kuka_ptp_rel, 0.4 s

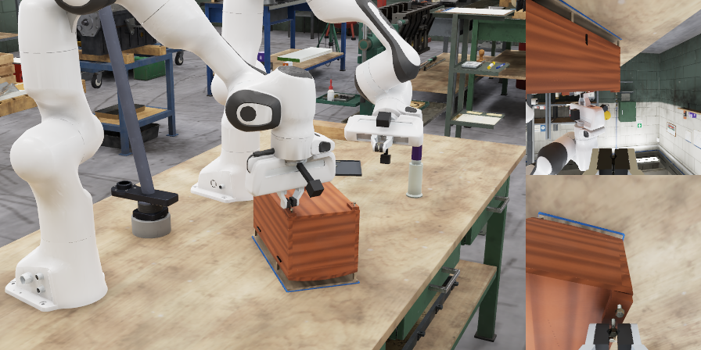R joints 15 -1 16 141 7 41 59, 456 -112 198, -6 5 -100, -54 -84 -1, 6. L joints -12 4 -2 144 74 73 -146, 503 297 217, 15 -91 -39, 99 17 0, 2. Camera 1131 -1455 757, -46 83 -32, 88 48 -1

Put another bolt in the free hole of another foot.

R: GRIP(0.1)
L: PTP_REL {A1 1.36, A2 10.82, A3 3.01, A4 -10.75, A5 1.44, A6 10.59, A7 -1.51}
L: GRIP(0.4)
